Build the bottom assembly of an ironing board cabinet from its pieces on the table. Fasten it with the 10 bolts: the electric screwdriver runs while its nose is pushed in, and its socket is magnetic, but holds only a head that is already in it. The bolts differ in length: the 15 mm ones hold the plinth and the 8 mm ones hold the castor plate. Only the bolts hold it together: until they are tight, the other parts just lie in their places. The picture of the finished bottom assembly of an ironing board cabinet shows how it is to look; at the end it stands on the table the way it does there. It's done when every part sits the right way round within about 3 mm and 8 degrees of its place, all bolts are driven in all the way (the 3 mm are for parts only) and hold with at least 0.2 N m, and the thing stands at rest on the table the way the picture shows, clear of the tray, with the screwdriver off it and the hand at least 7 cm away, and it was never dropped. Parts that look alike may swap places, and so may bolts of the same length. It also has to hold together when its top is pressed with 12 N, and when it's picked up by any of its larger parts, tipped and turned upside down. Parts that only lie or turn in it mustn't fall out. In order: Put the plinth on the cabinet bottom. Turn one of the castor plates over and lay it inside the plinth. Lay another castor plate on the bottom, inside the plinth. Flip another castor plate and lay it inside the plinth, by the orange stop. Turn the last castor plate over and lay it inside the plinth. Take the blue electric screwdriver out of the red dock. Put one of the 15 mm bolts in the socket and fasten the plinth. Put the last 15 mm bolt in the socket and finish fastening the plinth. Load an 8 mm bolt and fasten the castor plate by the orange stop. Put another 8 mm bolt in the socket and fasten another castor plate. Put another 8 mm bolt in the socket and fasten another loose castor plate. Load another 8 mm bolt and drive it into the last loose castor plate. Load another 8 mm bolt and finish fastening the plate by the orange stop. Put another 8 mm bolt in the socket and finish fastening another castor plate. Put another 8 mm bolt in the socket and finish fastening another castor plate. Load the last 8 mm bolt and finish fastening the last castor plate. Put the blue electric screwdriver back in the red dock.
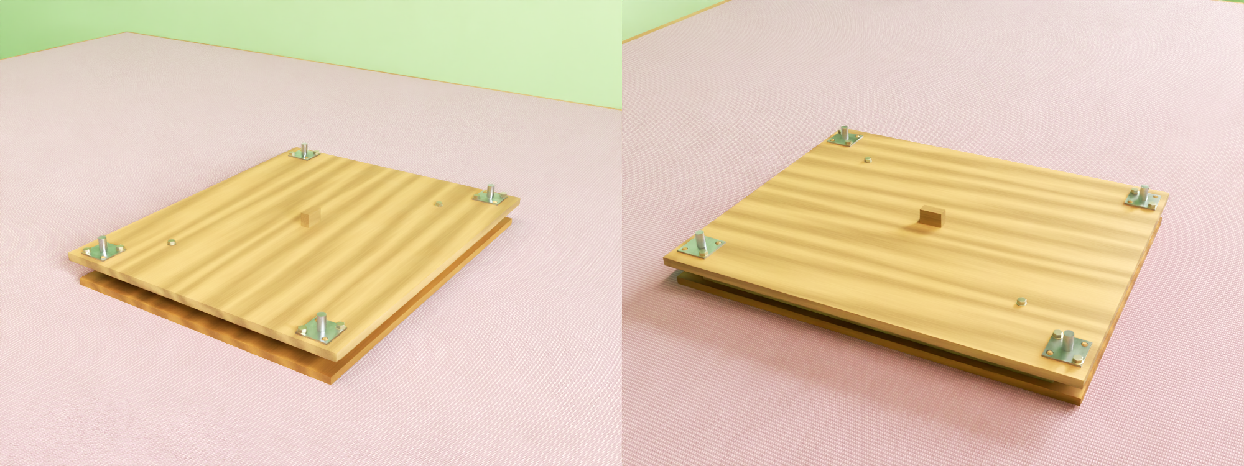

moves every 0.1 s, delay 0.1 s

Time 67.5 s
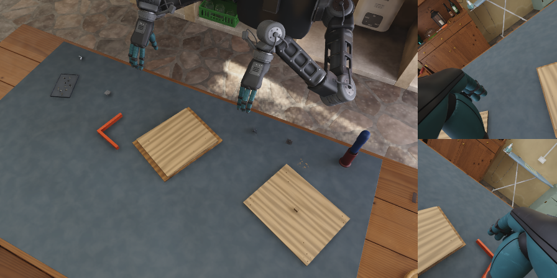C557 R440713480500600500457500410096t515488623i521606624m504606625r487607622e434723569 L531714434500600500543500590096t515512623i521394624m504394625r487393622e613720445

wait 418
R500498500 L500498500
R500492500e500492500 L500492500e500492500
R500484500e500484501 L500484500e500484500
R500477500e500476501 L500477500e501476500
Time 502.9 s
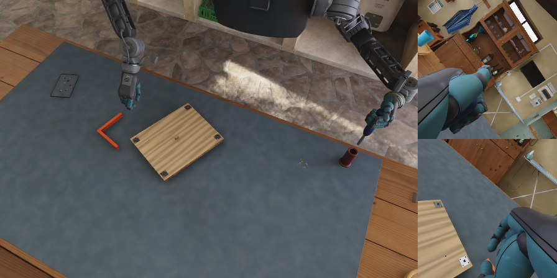C557 R426746449501600500473500404007t517531606i518563607m506543574r490540566e406632531 L622709410400500493493500600000t554400578i522458578m505458579r489460577e641711524

R501514500 Le505511501
R500517500 L500499499500500499500e506513501
R500519500 L500498499e506514501
R500521500 Le507516501
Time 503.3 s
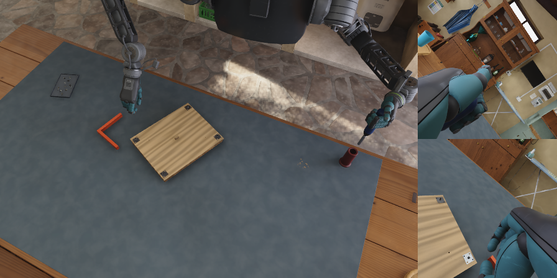C557 R426752449501600500473500404007t517531606i518563607m506543574r490540566e407638531 L623709410400500493493500600000t554400578i522458578m505458579r489460577e643716524

R500522500 Le507516501
R500522500 Le507517501
R500522499 Le507517500
R500522499 Le507517500
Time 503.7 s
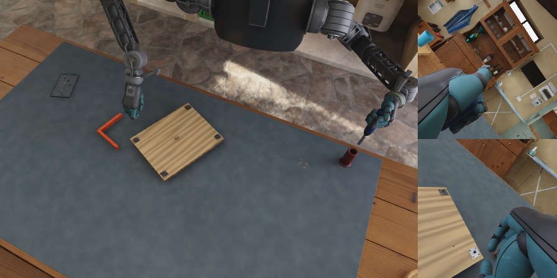C557 R426761449501600500473500404007t517531606i518563607m506543574r490540566e407647531 L623709410400500493493500600000t554400578i522458578m505458579r489460577e646723524

R500521500 Le507516499
R500519500 Le507514499
R500517500 L500500500e506513499
R500516500 Le505512499
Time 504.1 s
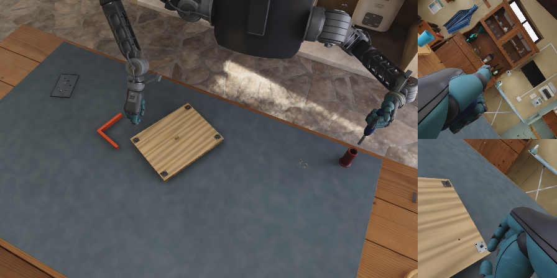C557 R426770449501600500473500404007t517531606i518563607m506543574r490540566e407656531 L623709410400500493493500600000t554400578i522458578m505458579r489460577e649730524

R501514500
R501511500 L500500500e504507500
R500507500
R500505500 L500501500m500499495
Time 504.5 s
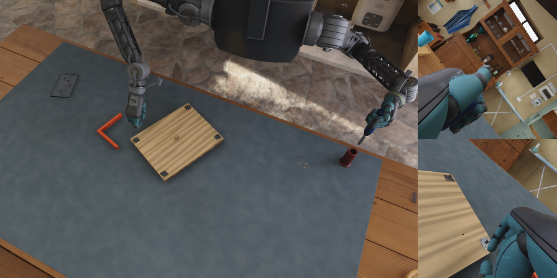C557 R426775449501600500473500404007t517531606i518563607m506543574r490540566e406661531 L622709410400500492492500600000t554400578i522458578m505458579r489461577e650734523

hold
Lr500500496
hold
hold
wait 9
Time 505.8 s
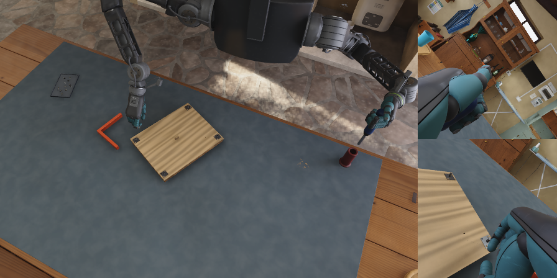C557 R426776449501600500473500404007t517531606i518563607m506543574r490540566e406663531 L622709410400500493493500600000t554400578i522458578m505458578r489461576e651735523

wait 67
R499500500 L499499500500501499500
R491502503501503499500 L490498498499505500500e501511490
R481505507502506499500 L478497496497510502500m500499494e500520479
R468507513503510499500i500499500 L463496495495516503500
R458509517503512499500i500500501 L453494495494520504500
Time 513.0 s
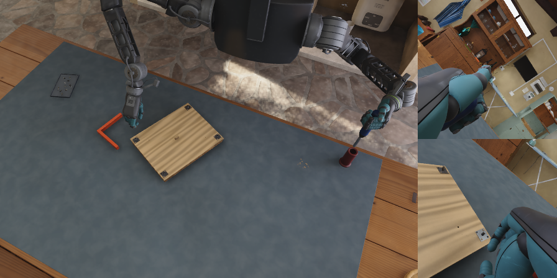C557 R421777451502600502468502405007t517531606i518563607m506543574r490540566e407662531 L616709410400498502502503600000t554400578i522458578m505459578r489461576e651739519

R454511521503514499500t500503499i500498499m500500499r500500499 L447494496494521505500i500500495
R452511522503515499500t501506498i501496498m500500497r500500497 L445495497494519507500
R451510522503515499500t501507497i501494497m500500497 L445497498494517507500r500500496
R450510523503514500500t500504499i500496499m500500497r500500497 L446497499495516507500e498514465
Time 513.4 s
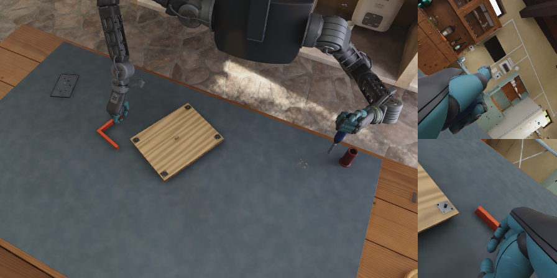C557 R402782460504600505449507414002t518535605i519561606m506543572r490540564e408659533 L595706409405490531530513595000t554400578i522459577m505459578r489461576e653745504

R451509524502514501500t500503499i500497499m500500497r500500497 L446497499497514507500
R452508525501515501500t499495502i499503502m500500503r500500503 L446496500499512507500m500499494r500500496e493512468
R452506525501515501500m500500502 L445496502500510507500e491511470
R451506526501515502500t500496502m500500502 L444496504501508506500
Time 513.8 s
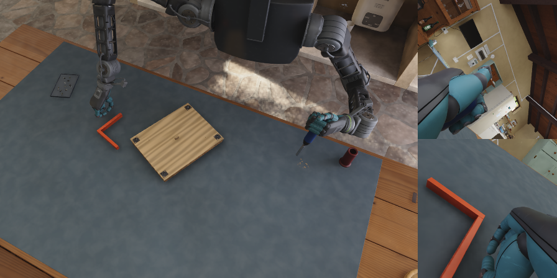C557 R381785470505600507432509427000t518536605i518559606m506543572r490540564e408660534 L572705411415482550546520586000t554400578i522459577m505459578r489462576e650751490

R452506526500515502500t500499501i500500501m500501502 L444496505503507505500r500500496
R452505527500515502500 L444496507505506504500
R453504528500515503500e498507498 L445497509505505503500e486509476
R453504530499515503500 L445498511506505502500i500500495m500499494r500500496
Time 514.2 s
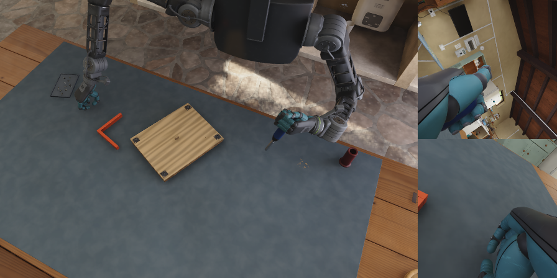C557 R361788481505600506418507443003t518534606i518561608m506544574r490540566e407662534 L549703414423473558554520582000t554400578i522459577m505460577r489462575e644755478

R455503531498515503500 L446499512506504500500
R455501531498514504500 L445500514506504500500
R455500532498514504500 L446500516506503499500r500500496
R454501533498515504500 L446500517506503499500
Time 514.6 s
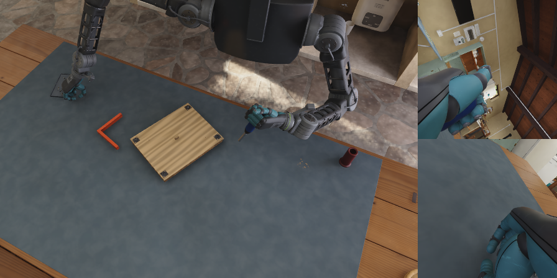C557 R342789494501600503408503461003t518534606i518560608m506544574r490540566e406666534 L527703420428466561560514579000t554400578i521460576m505460577r489463575e637759468

R455500532498515505500 L448500519505503498500
R458500530498514505500 L449500521504503497500r500500496e479501474
R462499528497513506500 L450501523503504497500e478499473
R467500526498511506500 L450501524502504497500
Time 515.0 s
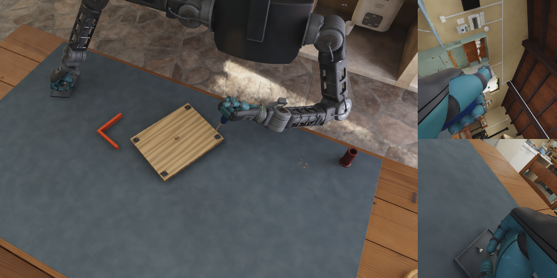C557 R324789508496600500402496481003t518534606i518560608m506544574r490540566e405672534 L505703428430464562564507576000t554400578i521460576m505460577r489463574e627760459

R477500519498508504500 L451502527500504496500
R485500512499505503500 L452503528498505496500r500500496
R493499504500503502500 L453503529495506495500
R498500501 L454503530493507494500m500499494
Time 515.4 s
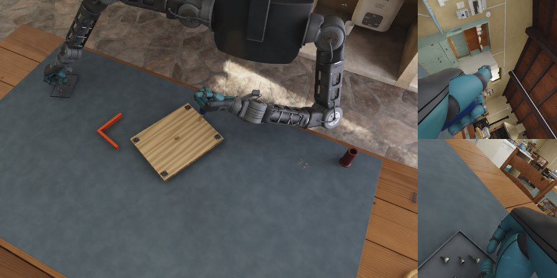C557 R315789515490600498401490492003t518534606i518560608m506544574r490540566e404678535 L486704440434468568571504571000t554400578i521460576m505460577r489463574e615760449

L455504531491508493500
L457505531490509492500r500499496
L460504529489509491500i500499495
L466503525490508491500
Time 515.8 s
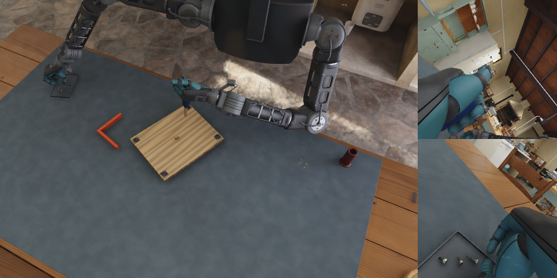C557 R315789515490599499401490492003t518534606i518560608m506544574r490540566e404678534 L468707454441483579579505561000t554400578i521460576m505461576r489464574e599757441

L476502518492506492500
L485501511494504494500
L493500505i501499495
hold
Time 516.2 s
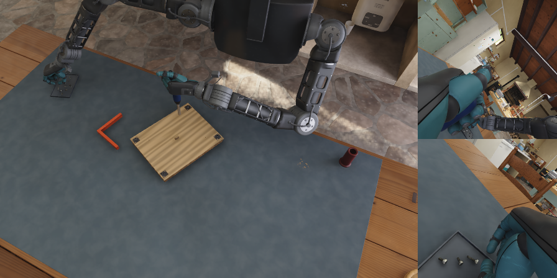C557 R315789515490599499401490492003t518534606i518560608m506544574r490540566e404678534 L459709461447496585585503553000t554400578i521461575m505461576r489464574e587753436

hold
L500499499499500500500
Li500499495
hold
hold
